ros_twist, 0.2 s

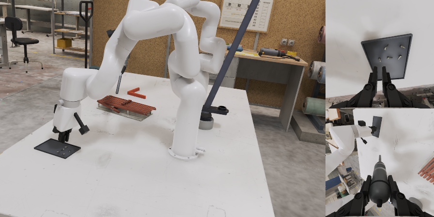R 397 128 354, -6 65 -76, 7 -76 -65, 35. L 521 467 53, 21 -8 -98, 33 94 -1, 10. Camera -16 1429 593, 15 -93 -35, -97 -20 10

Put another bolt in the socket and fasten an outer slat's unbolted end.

right_twist: {linear: {x: 0.000, y: 0.000, z: 0.000}, angular: {x: 0.00, y: 0.00, z: 0.00}}
right_gripper: {position: 0.020}
left_twist: {linear: {x: -0.005, y: 0.005, z: -0.040}, angular: {x: 0.03, y: -0.01, z: 0.11}}
left_gripper: {position: 0.010}
